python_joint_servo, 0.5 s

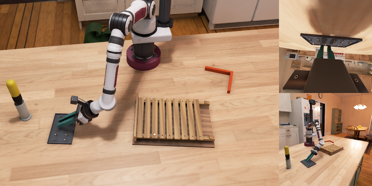R joints 25 64 86 -99 62 -54, 368 -386 26, -16 -80 -57, 98 -19 -1, 12. Camera 1131 -171 995, -67 9 -74, 13 99 0
arm.servo_j([0.441, 1.121, 1.498, -1.723, 1.089, -0.948])
arm.gripper.move(0.012)

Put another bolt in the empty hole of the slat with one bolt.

arm.servo_j([0.459, 1.152, 1.471, -1.737, 1.079, -0.941])
arm.gripper.move(0.009)
